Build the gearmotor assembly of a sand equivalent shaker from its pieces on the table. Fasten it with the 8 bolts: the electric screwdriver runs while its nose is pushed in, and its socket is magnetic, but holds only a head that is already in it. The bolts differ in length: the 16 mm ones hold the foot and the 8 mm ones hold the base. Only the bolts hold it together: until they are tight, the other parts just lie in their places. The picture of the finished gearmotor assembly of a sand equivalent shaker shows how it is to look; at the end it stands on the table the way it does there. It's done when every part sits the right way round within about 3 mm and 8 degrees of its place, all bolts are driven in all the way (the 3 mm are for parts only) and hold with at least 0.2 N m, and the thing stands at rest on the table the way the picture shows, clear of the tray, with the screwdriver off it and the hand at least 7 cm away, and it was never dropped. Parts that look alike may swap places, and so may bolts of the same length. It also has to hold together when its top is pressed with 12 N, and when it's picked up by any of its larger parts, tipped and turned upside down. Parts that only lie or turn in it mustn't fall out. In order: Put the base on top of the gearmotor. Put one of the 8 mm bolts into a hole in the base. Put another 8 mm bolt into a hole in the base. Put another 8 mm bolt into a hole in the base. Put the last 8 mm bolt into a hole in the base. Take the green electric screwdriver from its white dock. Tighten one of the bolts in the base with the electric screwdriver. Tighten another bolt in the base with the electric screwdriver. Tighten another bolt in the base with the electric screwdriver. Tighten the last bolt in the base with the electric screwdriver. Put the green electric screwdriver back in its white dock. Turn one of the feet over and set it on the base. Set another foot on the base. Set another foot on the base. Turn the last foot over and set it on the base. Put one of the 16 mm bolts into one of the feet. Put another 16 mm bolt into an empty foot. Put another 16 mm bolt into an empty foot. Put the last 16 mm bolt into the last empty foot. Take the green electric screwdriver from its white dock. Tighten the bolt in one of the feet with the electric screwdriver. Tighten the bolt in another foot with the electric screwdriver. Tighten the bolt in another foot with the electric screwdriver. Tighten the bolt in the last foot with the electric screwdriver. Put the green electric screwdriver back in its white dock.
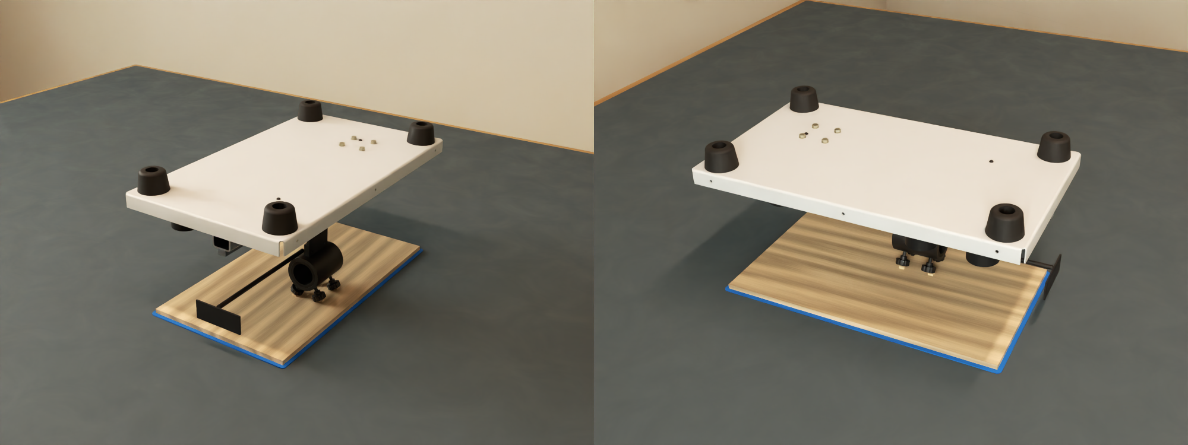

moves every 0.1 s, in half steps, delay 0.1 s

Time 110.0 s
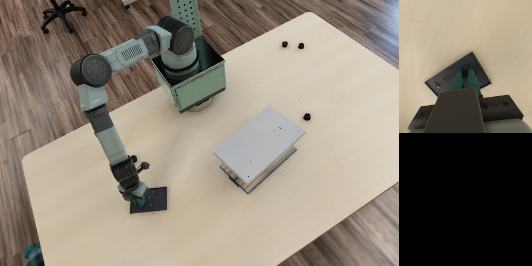C556 R404768351495599485405500532014e394650413

R502508500
R500506502
R500504502
R500504500
hold
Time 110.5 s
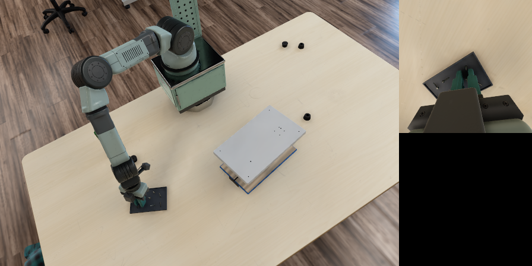C556 R404770351495599485405500532014e395651413

R500502500
hold
hold
hold
hold
hold
R500502500500500500486
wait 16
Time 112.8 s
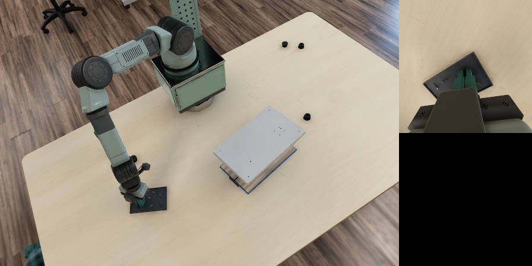C556 R404770351495599485405500532006e395651413

hold
hold
hold
hold
hold
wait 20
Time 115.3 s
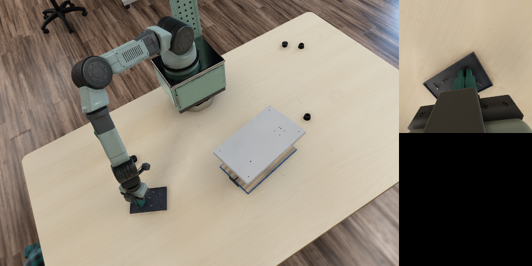C556 R404770351495599485405500532006e395651413

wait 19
R500494500e494500506
R500480502
R502456500
R506432498502500502500
R516418497504504508500
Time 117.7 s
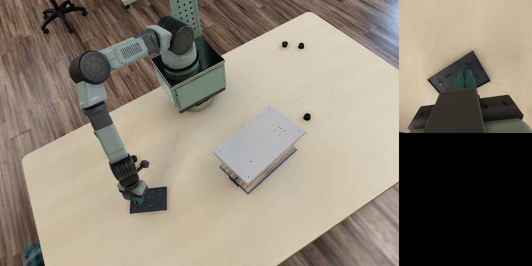C556 R404763351495599485405500532006e394648414

R530410499504506512500e540432504
R542408502505508516500
R550416508505510520500
R566422509503510522500e576436495
R575430513501508522500
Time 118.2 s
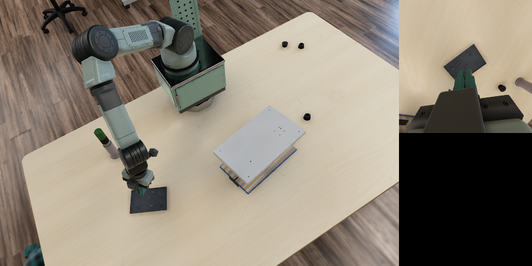C556 R415739352480597489409485538006e407628415

R581436515499508522500
R581440519497508522500
R587444521495508522500
R591448520493508522500e580470501
R595456522489508522500
